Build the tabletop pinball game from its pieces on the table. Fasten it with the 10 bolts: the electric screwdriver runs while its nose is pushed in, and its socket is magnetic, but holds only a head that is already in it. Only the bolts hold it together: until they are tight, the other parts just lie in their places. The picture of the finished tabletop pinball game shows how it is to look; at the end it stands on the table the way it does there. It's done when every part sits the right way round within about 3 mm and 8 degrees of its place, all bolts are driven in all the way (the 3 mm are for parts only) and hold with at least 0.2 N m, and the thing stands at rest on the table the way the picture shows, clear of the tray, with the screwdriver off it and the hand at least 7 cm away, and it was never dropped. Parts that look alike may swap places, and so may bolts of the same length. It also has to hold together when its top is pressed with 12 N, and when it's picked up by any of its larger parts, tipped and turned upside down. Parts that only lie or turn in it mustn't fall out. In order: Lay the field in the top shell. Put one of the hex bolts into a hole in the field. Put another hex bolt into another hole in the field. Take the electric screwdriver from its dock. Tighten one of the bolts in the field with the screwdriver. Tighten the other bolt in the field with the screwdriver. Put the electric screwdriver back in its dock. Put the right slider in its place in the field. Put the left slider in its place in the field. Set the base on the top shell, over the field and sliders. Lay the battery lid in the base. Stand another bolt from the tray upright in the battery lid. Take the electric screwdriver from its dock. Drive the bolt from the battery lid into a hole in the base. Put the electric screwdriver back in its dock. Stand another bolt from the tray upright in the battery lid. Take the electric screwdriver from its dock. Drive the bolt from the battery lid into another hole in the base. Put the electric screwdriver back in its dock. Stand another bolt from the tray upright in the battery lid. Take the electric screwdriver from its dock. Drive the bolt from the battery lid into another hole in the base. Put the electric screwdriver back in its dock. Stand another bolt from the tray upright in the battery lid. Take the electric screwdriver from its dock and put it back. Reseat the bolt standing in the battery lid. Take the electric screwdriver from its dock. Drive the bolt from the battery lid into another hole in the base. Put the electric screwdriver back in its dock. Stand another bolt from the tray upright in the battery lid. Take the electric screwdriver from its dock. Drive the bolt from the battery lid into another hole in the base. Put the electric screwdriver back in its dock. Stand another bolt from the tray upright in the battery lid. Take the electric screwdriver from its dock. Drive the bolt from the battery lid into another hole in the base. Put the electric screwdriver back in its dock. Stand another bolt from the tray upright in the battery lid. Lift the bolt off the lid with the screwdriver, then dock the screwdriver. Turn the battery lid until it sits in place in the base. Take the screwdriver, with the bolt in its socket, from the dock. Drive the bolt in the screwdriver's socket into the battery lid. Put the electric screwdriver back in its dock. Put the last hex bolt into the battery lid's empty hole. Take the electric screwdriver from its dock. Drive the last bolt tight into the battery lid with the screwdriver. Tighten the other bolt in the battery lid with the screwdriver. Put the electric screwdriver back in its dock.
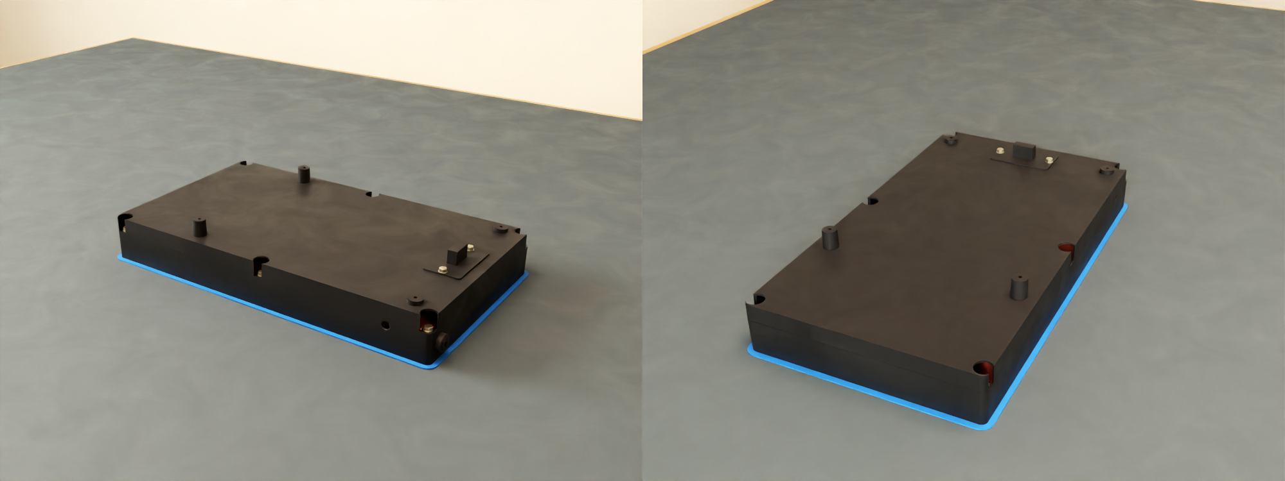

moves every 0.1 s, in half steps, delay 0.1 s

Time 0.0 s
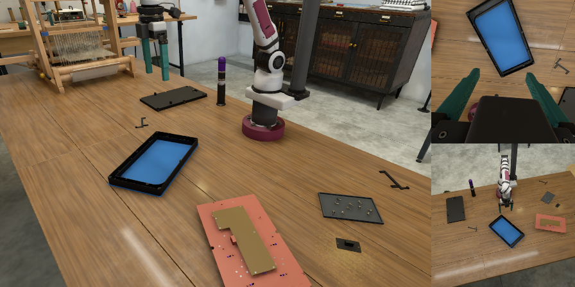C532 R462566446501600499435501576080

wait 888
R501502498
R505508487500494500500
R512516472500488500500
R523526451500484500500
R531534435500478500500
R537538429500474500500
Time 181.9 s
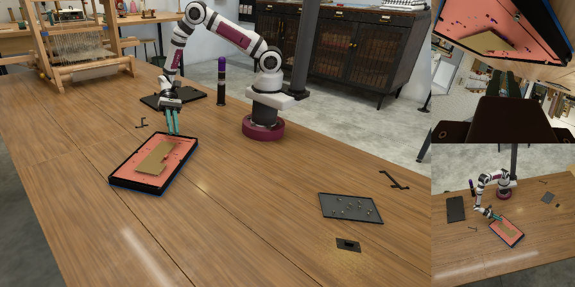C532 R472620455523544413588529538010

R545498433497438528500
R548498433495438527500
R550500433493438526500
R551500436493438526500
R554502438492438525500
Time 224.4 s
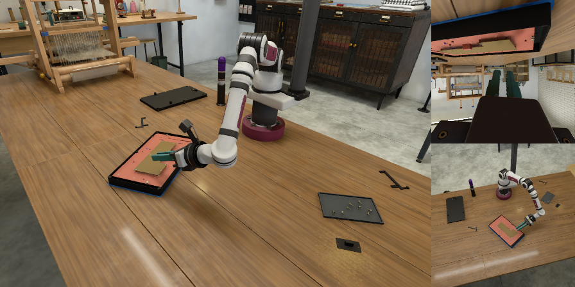C532 R460616420428541556435488425012

R527478606475560501536
R530476603474560502500
R530472599473560504500
R529466596475560505500
R531464597474558507500
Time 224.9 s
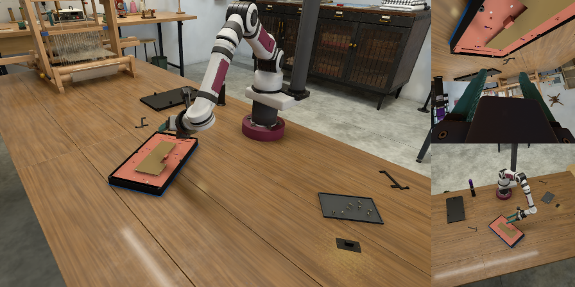C532 R468609448462557573408472474056

R533462598476558508500
R535462599477560510500
R537462595476560512500
R539458590478560513500
R541456586479560514500
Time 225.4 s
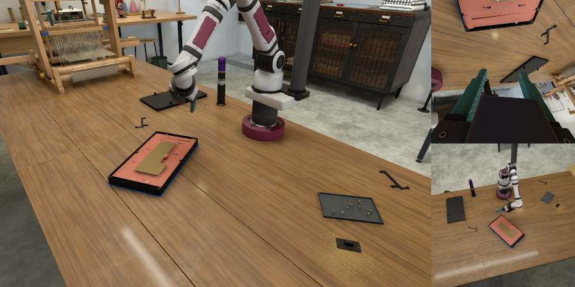C532 R478599475494573568412464532056

R541458582480560517500
R539460581480562517500
R538460583482562518500
R538460583483562520500
R540464584484562523500
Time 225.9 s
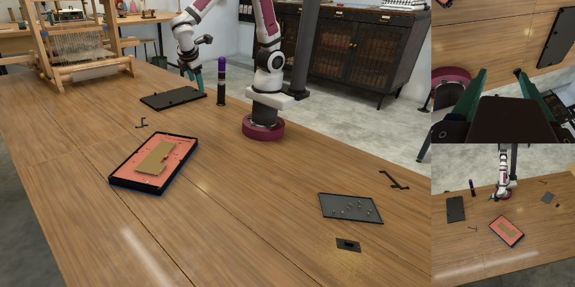C532 R489588497514587548451464579056

R542470585485562524500
R541476586488562523500
R538480587490564524500
R539484585491564527500
R542490585493562528500
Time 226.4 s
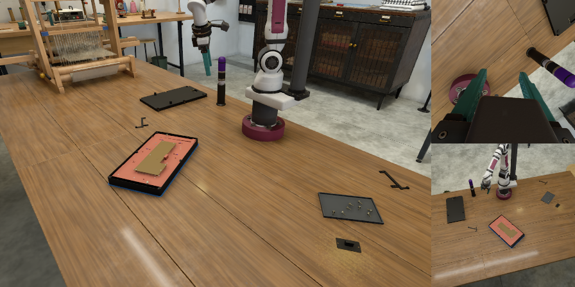C532 R501582520514596524512474596056

R543498587495562527500
R542506589498562526500
R541514591498560526500
R539520590501556525500
R541522586504552522500
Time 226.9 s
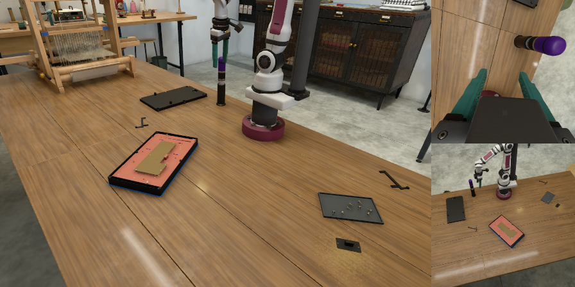C532 R512583543498599513567492574056

R538520576504544518500
R527516557504534513500
R515510537504522509500
R507504517
hold
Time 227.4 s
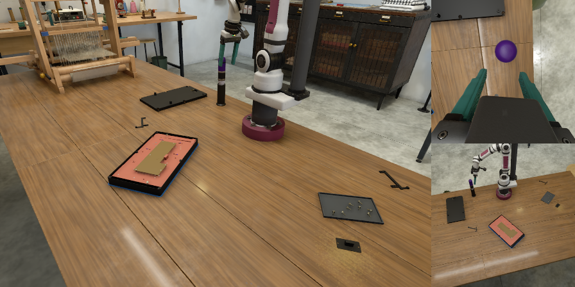C532 R519588558488598517587502550056

R502500501
hold
hold
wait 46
R498504504
R490516511
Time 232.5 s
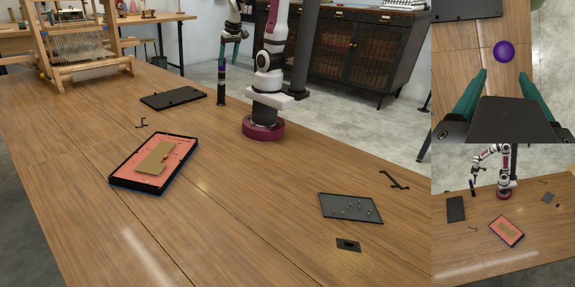C532 R519588558489598518587501550056

R483530520
R478542529
R479548532500500500500
R484546530
R488540523
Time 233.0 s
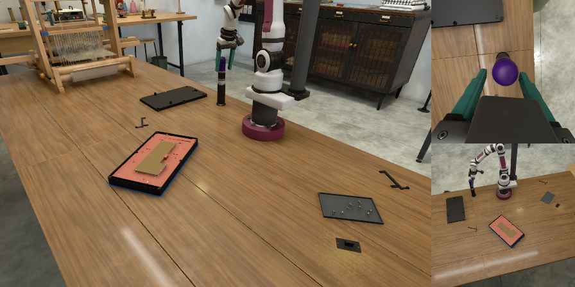C532 R515597564489598517587501550056

R492534516
R495526511
R497514505
hold
hold
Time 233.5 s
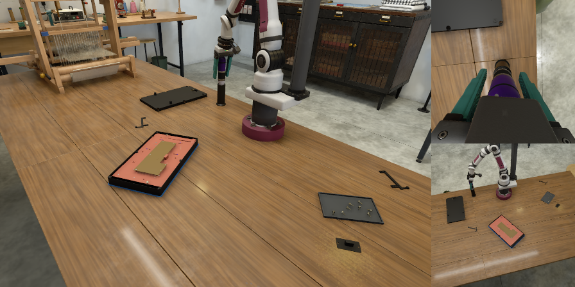C532 R513605568489598517587501549056

hold
R500500500500500500460
R500500500500500500460
R500500500500500500460
R500500500500500500460
R500500500500500500464
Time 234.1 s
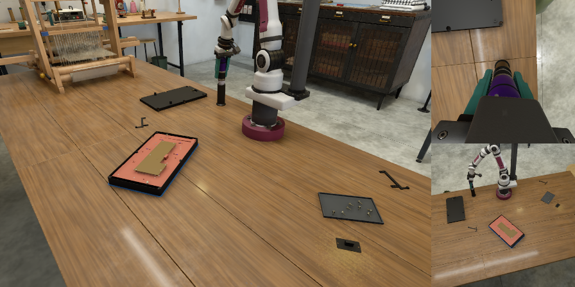C532 R513605568489598517587501550035

hold
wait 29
R500488500
R500470500
R496444503
R494426504
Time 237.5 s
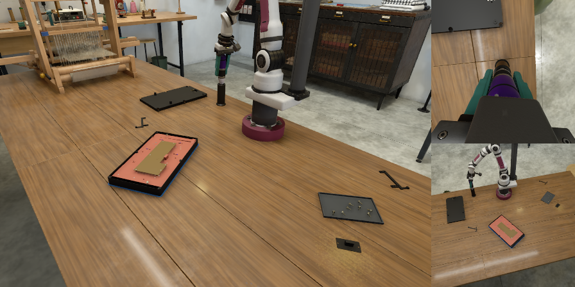C532 R513601568489598517587501549035

R495418502
R498416499
R499420497
R498430499
R487444491500494500500
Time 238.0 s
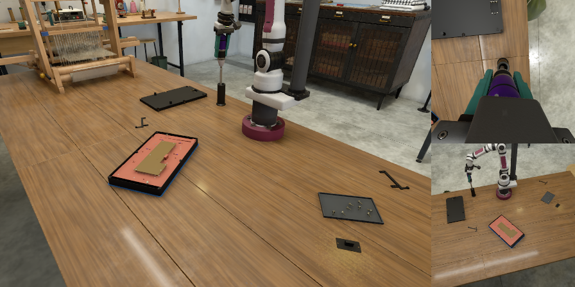C532 R512579568489598517587501549035

R472458476500486500500
R452478457500474500500
R432500440500464500500
R426512430499460502500
R428516425499458502500
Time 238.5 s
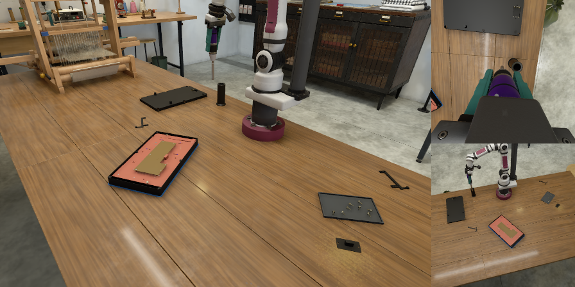C532 R500573557487598516574500567035

R432518422497458501500
R432518422496458503500
R435518422496460503500
R437518416497460501500
R442516412497460501500
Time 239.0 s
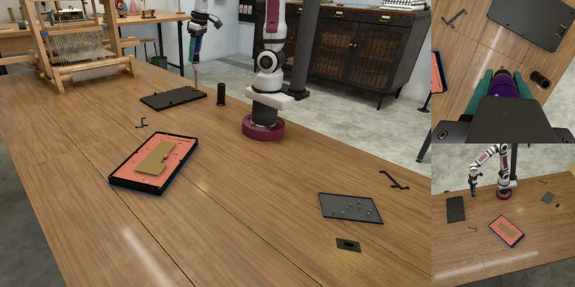C532 R481578537482598509544500590035

R445516409499460502500
R447516406497460501500
R449514402496460503500
R453514399496460503500
R457516399497460501500
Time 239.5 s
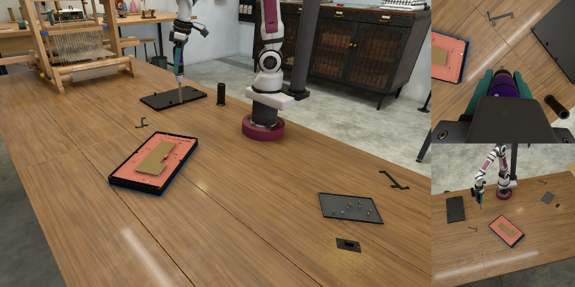C532 R467583512480598502509500600035

R466516399497462501500
R477514400497462501500
R480514402497462501500
R482518408497464501500
R486522430497472501500
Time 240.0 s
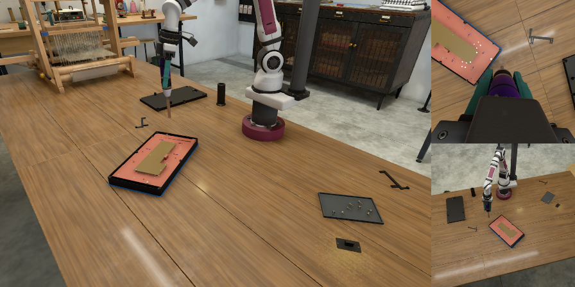C532 R458588485481598495474500597035

R491526460497484501500
R496520482
R499508493
R501500498500498500500
R500498500
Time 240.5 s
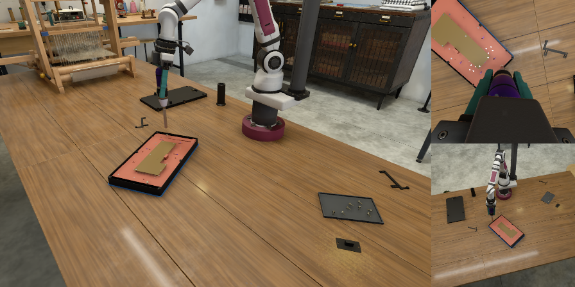C532 R457593477482598492464501593035

hold
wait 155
R503502499
R503508499
R500508500
R500506500
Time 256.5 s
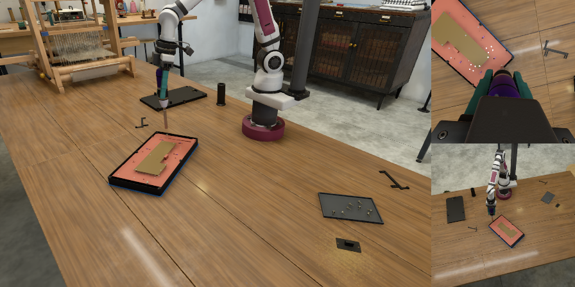C532 R457594477481598492464501593035

R500506500
R500506500
R500506500
R500504500
R500502500
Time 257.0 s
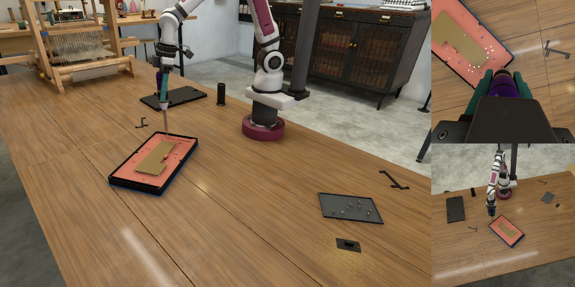C532 R457596477481598491464501593035

R502502501
R502504501
R501502503
R501502503
R499502502
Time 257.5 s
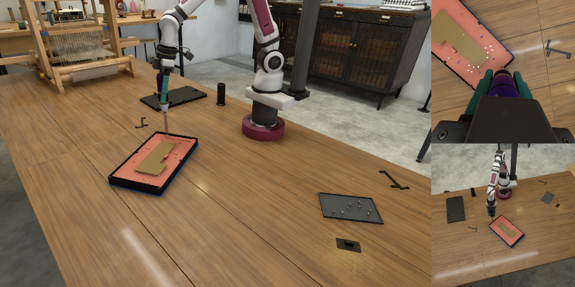C532 R457597477482598492464501593035

R497504501
R498506499
R498508499
R499508497
R501506498
